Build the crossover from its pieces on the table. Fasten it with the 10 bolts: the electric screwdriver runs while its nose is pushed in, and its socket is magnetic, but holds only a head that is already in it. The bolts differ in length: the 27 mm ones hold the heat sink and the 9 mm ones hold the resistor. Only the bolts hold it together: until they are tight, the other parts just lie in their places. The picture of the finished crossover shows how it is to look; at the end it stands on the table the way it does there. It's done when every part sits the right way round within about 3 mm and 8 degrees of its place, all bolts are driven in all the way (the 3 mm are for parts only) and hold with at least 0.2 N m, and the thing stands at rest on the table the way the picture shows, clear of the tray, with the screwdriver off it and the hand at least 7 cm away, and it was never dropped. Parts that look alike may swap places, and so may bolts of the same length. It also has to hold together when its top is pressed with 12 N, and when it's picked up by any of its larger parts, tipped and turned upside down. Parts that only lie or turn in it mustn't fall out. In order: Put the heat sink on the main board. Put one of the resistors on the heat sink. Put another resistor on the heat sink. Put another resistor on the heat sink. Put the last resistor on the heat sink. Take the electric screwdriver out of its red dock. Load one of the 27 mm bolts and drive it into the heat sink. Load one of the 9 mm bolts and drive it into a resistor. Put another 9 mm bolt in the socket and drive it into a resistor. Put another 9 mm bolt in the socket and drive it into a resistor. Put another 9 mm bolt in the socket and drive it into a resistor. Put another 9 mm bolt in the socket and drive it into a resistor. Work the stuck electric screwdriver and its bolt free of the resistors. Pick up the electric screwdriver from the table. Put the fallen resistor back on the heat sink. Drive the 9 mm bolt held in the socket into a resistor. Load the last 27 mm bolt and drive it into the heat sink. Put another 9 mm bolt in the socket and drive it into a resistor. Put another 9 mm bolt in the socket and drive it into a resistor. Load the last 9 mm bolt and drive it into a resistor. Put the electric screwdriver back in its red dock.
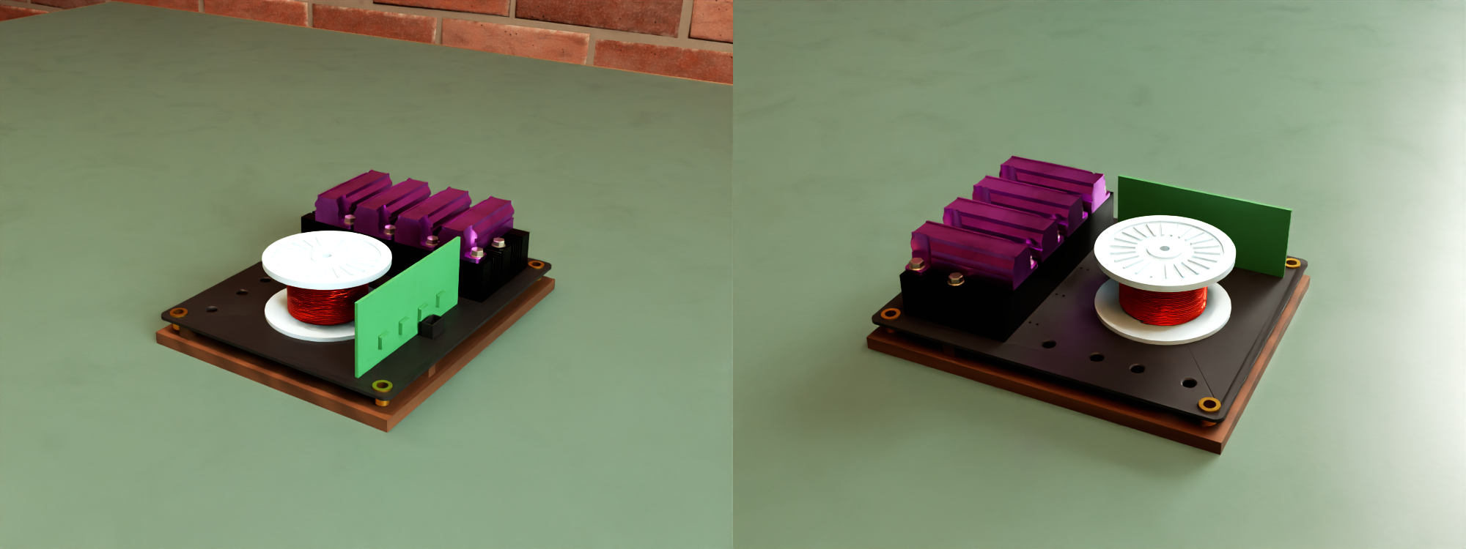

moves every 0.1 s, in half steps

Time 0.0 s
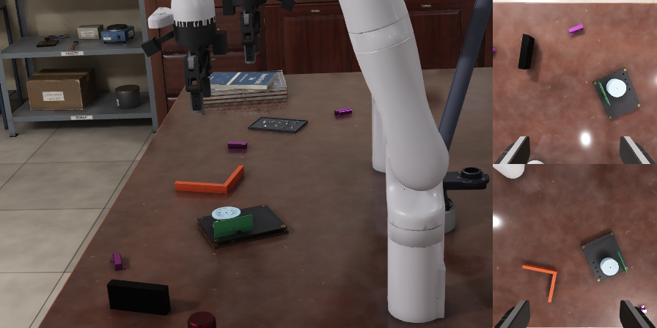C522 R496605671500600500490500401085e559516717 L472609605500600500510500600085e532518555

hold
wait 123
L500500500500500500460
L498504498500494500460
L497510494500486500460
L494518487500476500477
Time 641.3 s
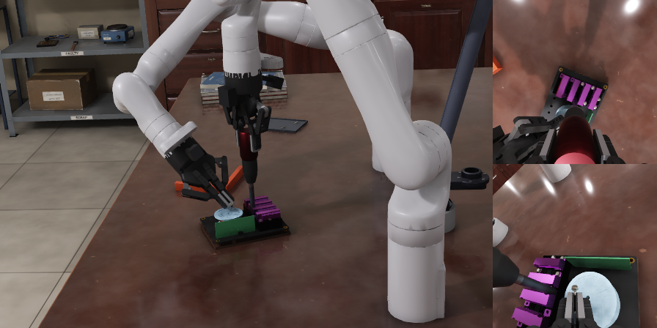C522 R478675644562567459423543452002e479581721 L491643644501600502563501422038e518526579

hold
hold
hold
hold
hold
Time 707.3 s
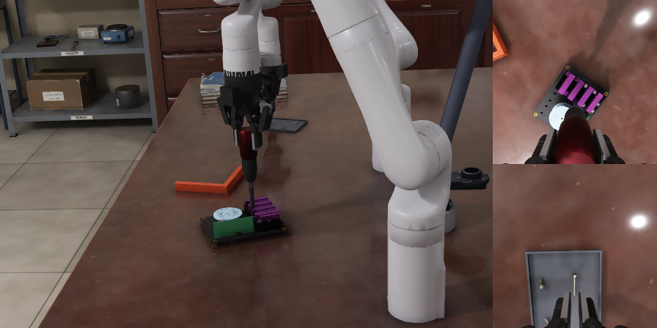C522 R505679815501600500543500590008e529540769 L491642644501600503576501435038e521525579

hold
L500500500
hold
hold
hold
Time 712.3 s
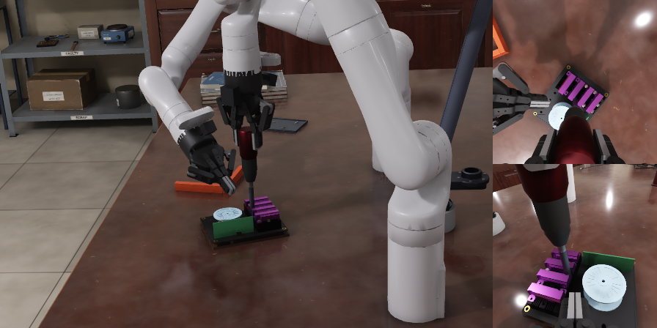C522 R479672655550555433417510446000e483584753 L491642644501600502578501438038e521525579

R503512443483492509500
R504516463491496505500
R507518479
R505516493
R502510500
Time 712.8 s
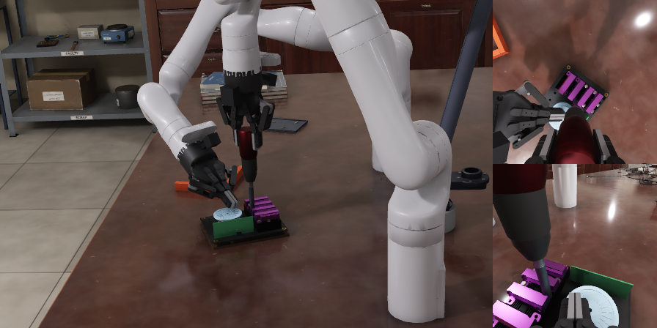C522 R480676644552550431420500440000e480591749 L491642644501600502578501438038e521525579

R500506500
hold
hold
hold
hold
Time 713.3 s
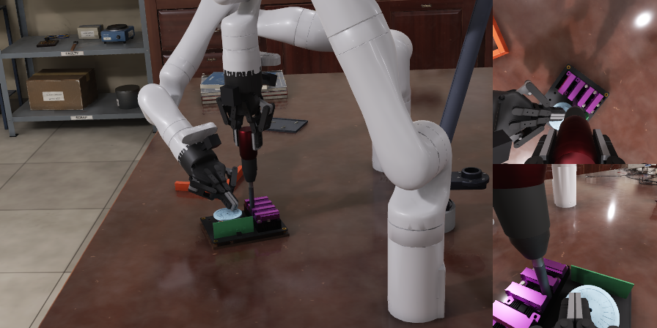C522 R481676644552550431420500440000e480591749 L491642644501600502578501438038e521525579

hold
hold
hold
hold
hold
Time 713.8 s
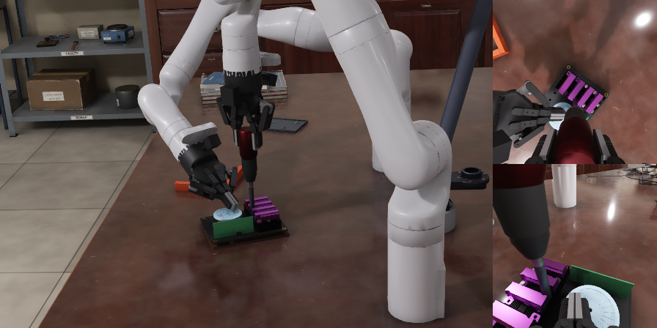C522 R480676644552550431420500440000e480592749 L491642644501600502578501437038e521525579

hold
hold
hold
hold
hold
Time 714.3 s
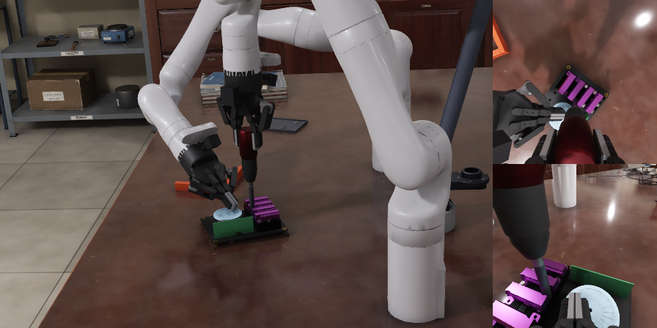C522 R480676644552550431420500440000e480591749 L491642644501600502578501438038e521525579

hold
hold
hold
hold
hold
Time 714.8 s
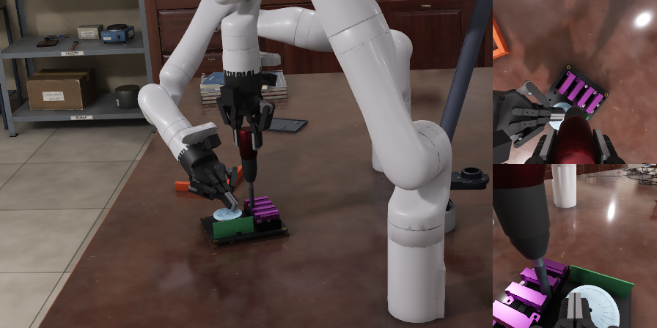C522 R480676644552550431420500440000e480591749 L491642644501600502578501438038e521525579

hold
hold
hold
hold
hold
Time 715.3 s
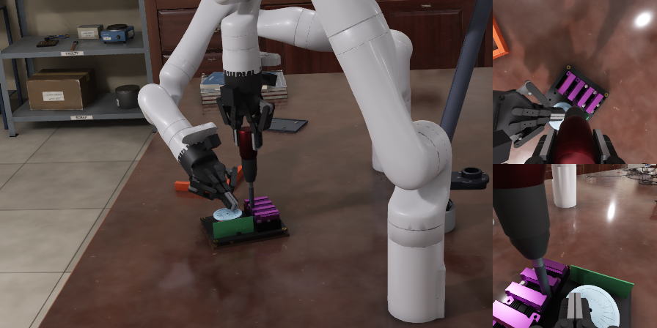C522 R480676644552550431420500440000e480591749 L491642644501600503578501437038e521525579

hold
hold
hold
hold
hold
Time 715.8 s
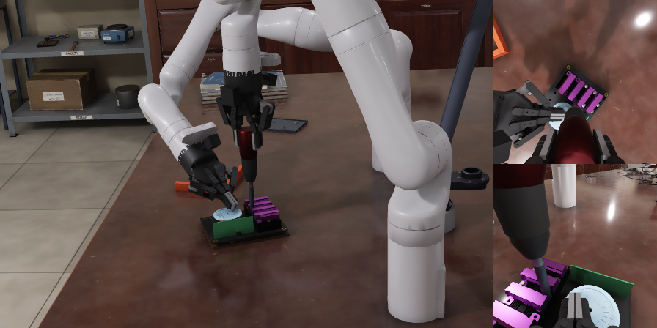C522 R480676644552550431420500440000e480591749 L491642644501600502578501438038e521525579

hold
hold
hold
hold
hold
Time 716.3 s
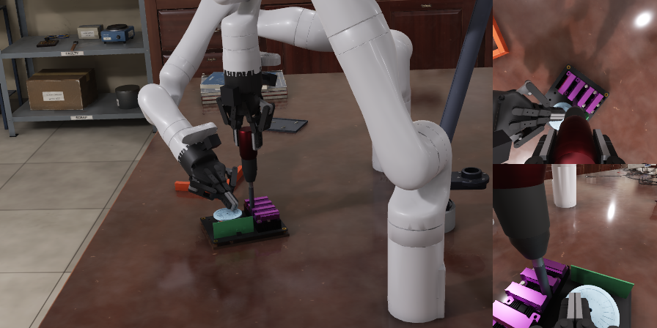C522 R480676644552550431420500440000e480591749 L491642644501600502578501438038e521525579

hold
hold
hold
hold
hold
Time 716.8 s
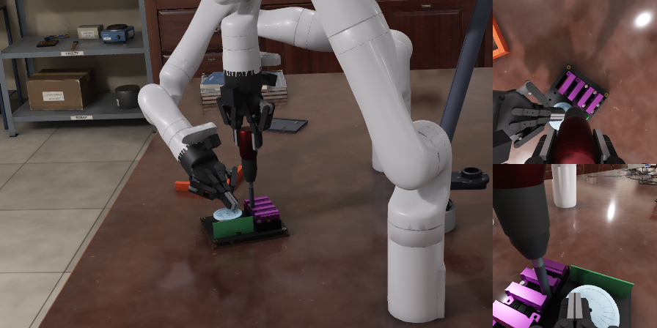C522 R480676644552550430420500440000e480592749 L491642644501600502578501438038e521525579

hold
hold
hold
hold
hold
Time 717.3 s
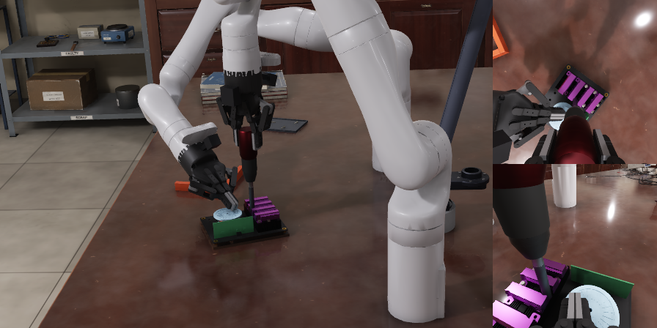C522 R480676644552550431420500440000e480591749 L491642644501600502578501438038e521525579

hold
hold
hold
hold
R500508502
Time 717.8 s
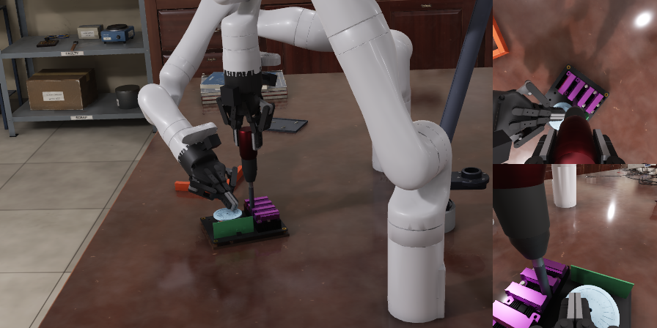C522 R480676644552550431420500440000e480591749 L491642644501600502578501437038e521525579

R500512502
R500518502
R500524502
R500530502
R500532502
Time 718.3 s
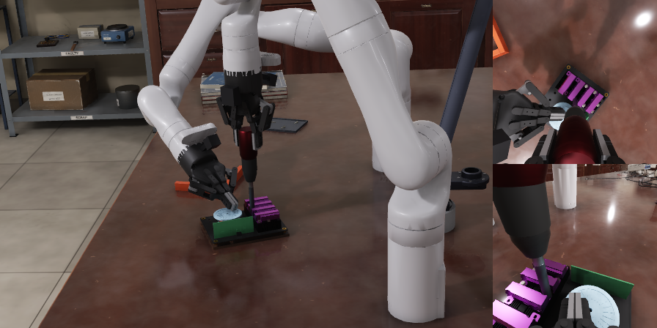C522 R480676644552549430420499440000e479593750 L491642644501600502578501438038e521525579

R500534502
R502536502
hold
hold
hold
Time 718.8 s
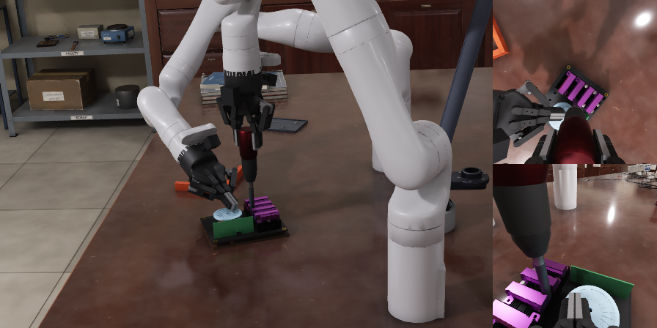C522 R480676644552548430420499440000e479593750 L491642644501600502578501437038e521525579

hold
hold
hold
hold
hold
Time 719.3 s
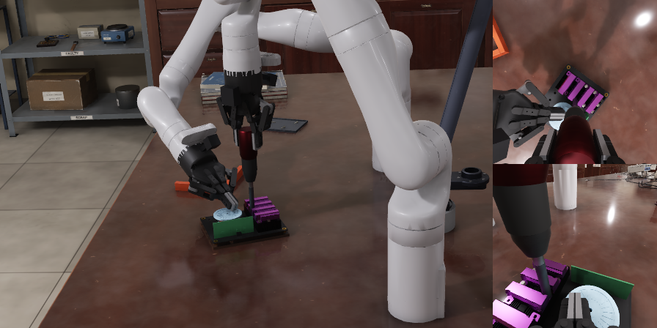C522 R480676644552548430420499440000e479593750 L491642644501600502578501438038e521525579

hold
hold
hold
hold
hold
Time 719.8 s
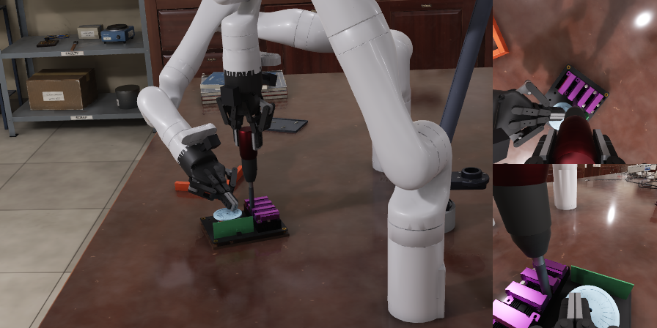C522 R480676644552548430420499440000e479593750 L491642644501600502578501438038e521525579

Re495530509
hold
hold
hold
hold
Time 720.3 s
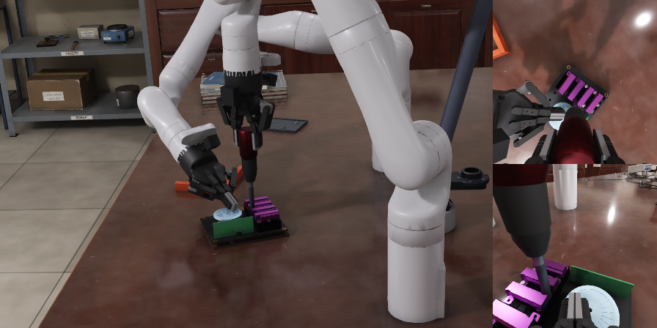C522 R480676644553548430420499440000e479596752 L491642644501600502578501438038e521525579

hold
hold
hold
hold
hold
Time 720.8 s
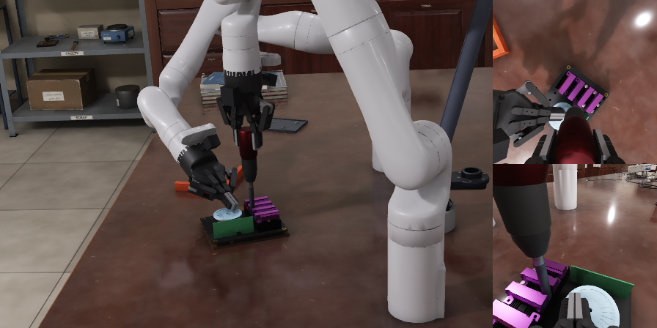C522 R480676644553548430420499440000e479596752 L491642644501600502578501437038e521525579

hold
hold
hold
hold
hold
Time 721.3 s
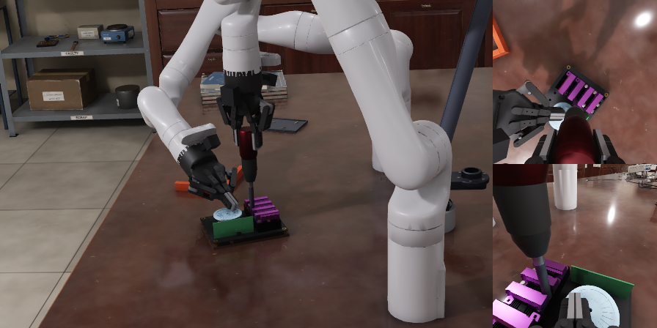C522 R480676644553548430420499440000e479596752 L491642644501600502578501438038e521525579

hold
hold
hold
hold
hold
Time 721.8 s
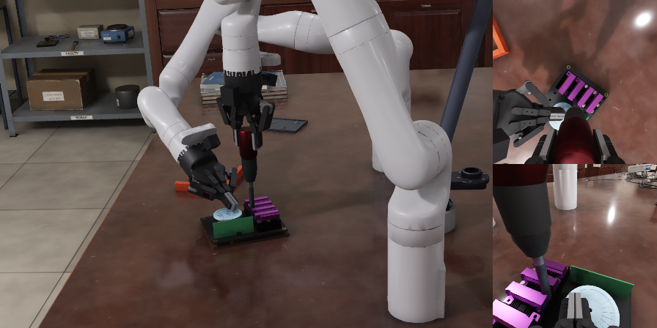C522 R480676644553548430420499440000e479596752 L491642644501600502578501437038e521525579

hold
hold
hold
hold
hold
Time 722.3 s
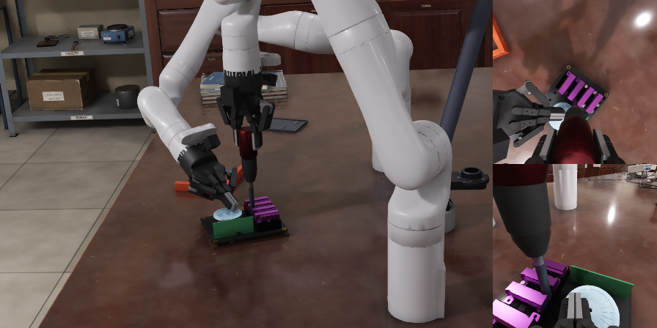C522 R480676644552548430420499440000e479596752 L491642644501600502578501438038e521525579

hold
hold
hold
hold
hold
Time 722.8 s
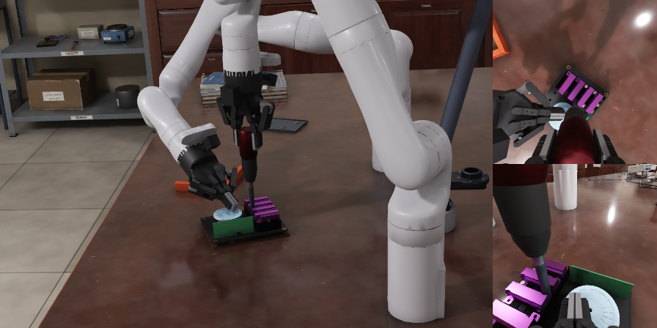C522 R480676644552548430420499440000e479596752 L491642644501600502578501438038e521525579

hold
hold
hold
hold
hold
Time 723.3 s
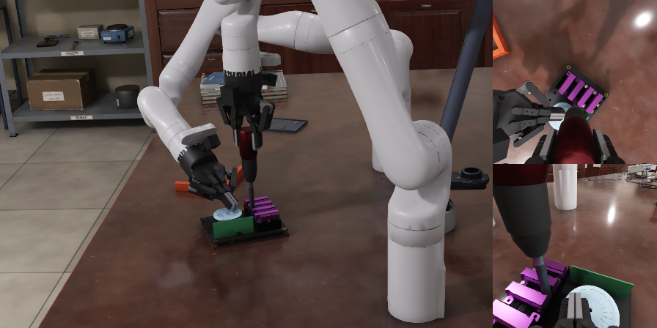C522 R480676644552548430420499440000e479596752 L491642644501600503578501438038e521525579

hold
hold
hold
hold
hold
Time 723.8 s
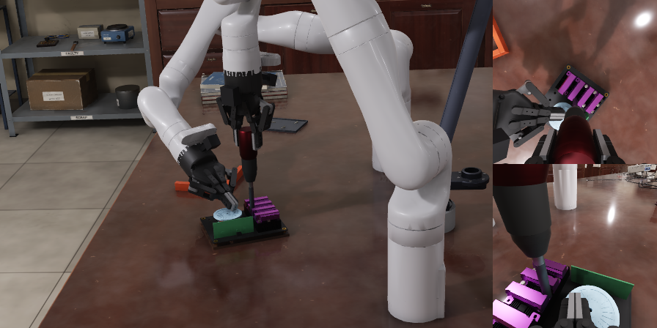C522 R480676644552548430420499440000e479596752 L491642644501600502578501437038e521525579

hold
hold
hold
hold
hold
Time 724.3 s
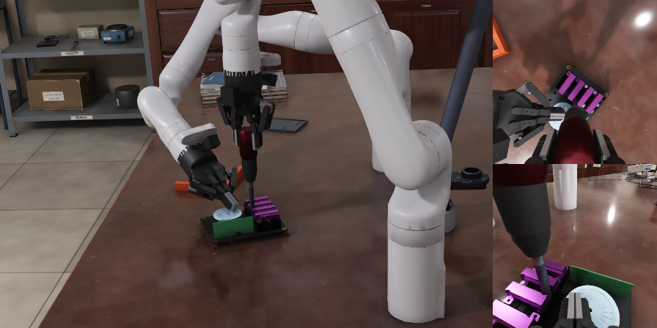C522 R480676644552548430420499440000e479596752 L491642644501600502578501437038e521525579

hold
hold
hold
hold
hold
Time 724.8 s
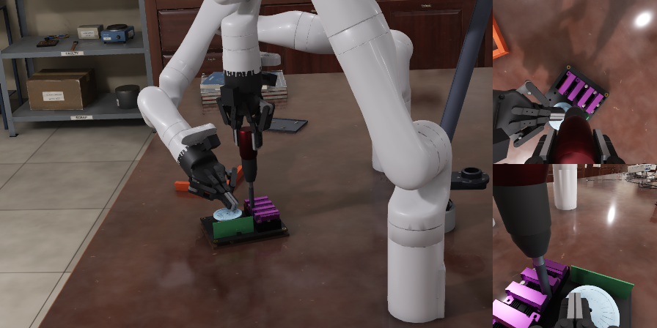C522 R480676644552548430420499440000e479596752 L491642644501600502578501438038e521525579

hold
hold
hold
hold
hold
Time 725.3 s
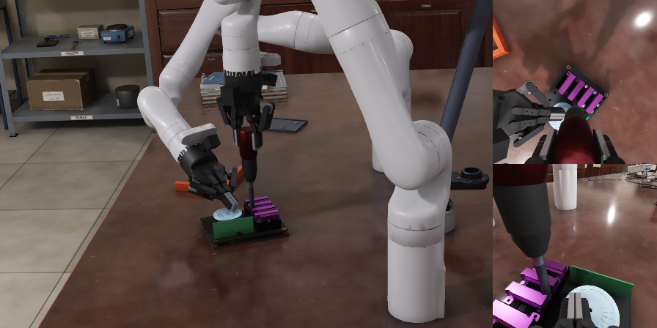C522 R480676644552548430420499440000e479596752 L491642644501600502578501438038e521525579

hold
hold
hold
hold
hold
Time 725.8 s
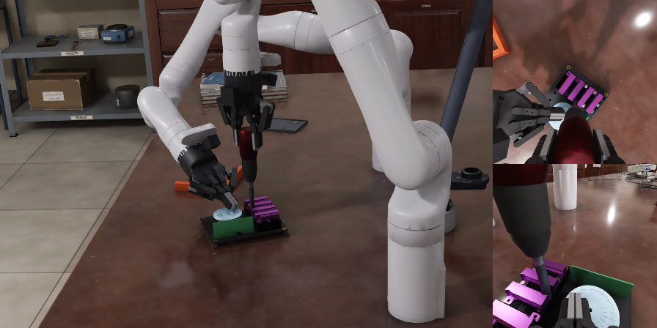C522 R480676644552548430420499440000e479596752 L491642644501600502578501438038e521525579

hold
hold
hold
hold
hold
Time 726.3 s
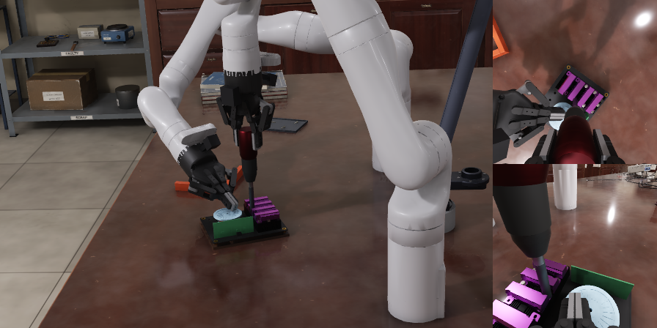C522 R480676644552548430420499440000e479596752 L491642644501600502578501437038e521525579

hold
hold
hold
hold
hold
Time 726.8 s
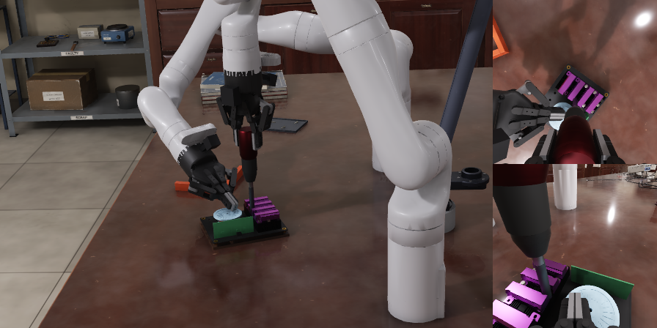C522 R480676644552548430420499440000e479596752 L491642644501600502578501438038e521525580

hold
hold
hold
hold
hold
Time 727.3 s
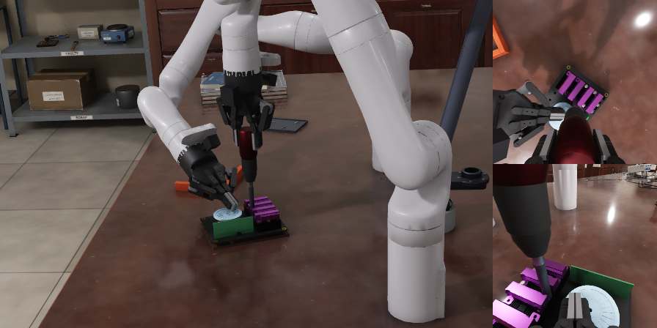C522 R480676644552548430420499440000e479596752 L491642644501600502578501438038e521525579

hold
hold
hold
hold
hold
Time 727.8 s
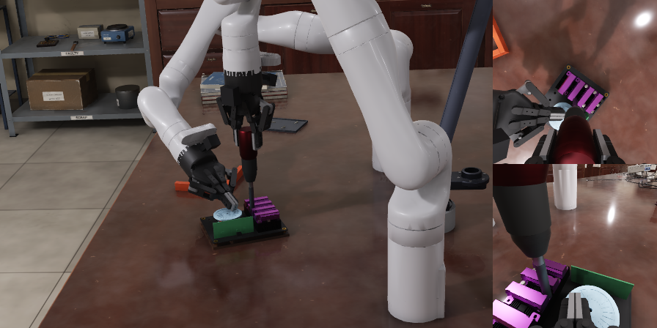C522 R480676644552548430420499440000e479596752 L491642644501600502578501438038e521525579

hold
hold
hold
hold
hold
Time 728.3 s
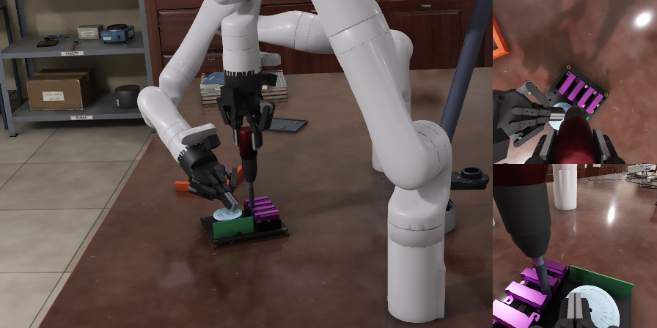C522 R480676644552548430420499440000e479596752 L491642644501600502578501438038e521525579

L500500502500500502500
L503498504498500502500
L505498503499500504500
hold
L504498501
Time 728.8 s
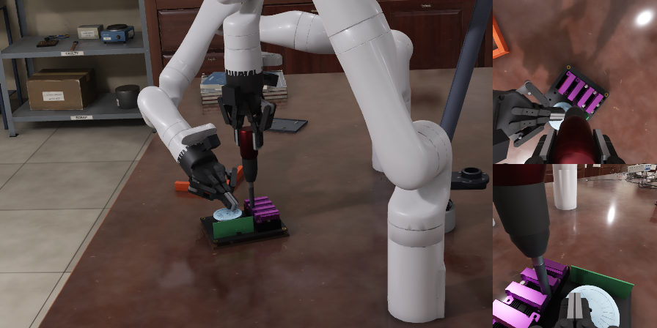C522 R480676644552548430420499440000e479596752 L491642644500600502578501438038e521525580

hold
hold
hold
hold
hold
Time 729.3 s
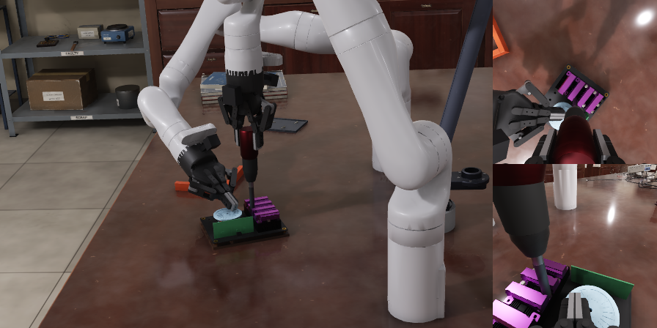C522 R480676644552548430420499440000e479596752 L491642644500600502578501438038e521525580

hold
hold
hold
hold
hold
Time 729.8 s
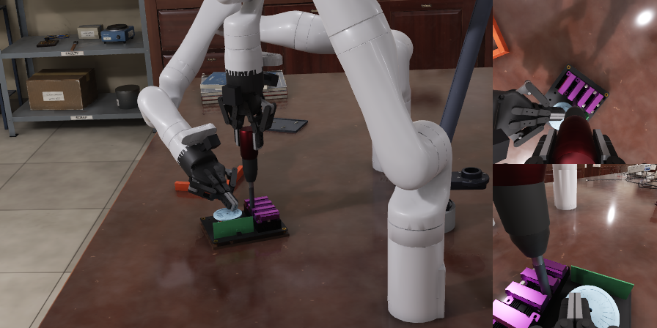C522 R480676644552548430420499440000e479596752 L491642644500600502578501438038e521525580

hold
hold
hold
hold
hold
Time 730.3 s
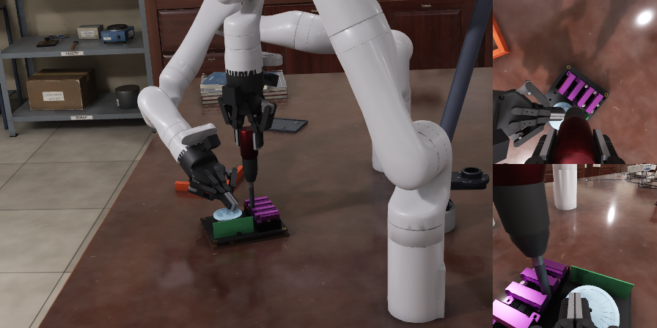C522 R480676644552548430420499440000e479596752 L491642644500600502578501438038e521525580

hold
hold
hold
hold
hold
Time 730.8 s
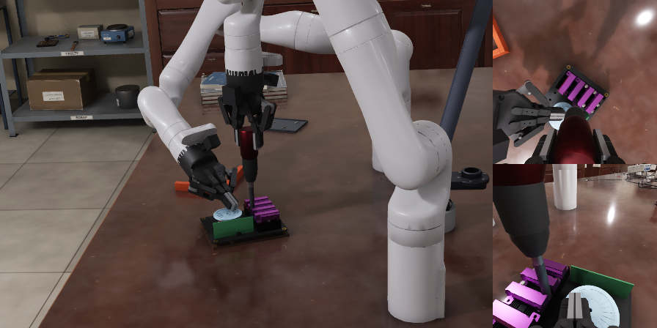C522 R480676644552548430420499440000e479596752 L491642644500600502578501438038e521525580

hold
hold
hold
hold
hold
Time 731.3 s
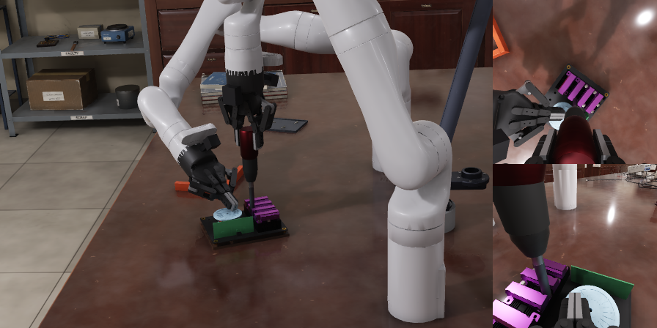C522 R480676644552548430420499440000e479596752 L491642644500600502578501438038e521525580

L504498501499500504500
L507498503
L509498503499500506500
L509498503
L509498503499502506500
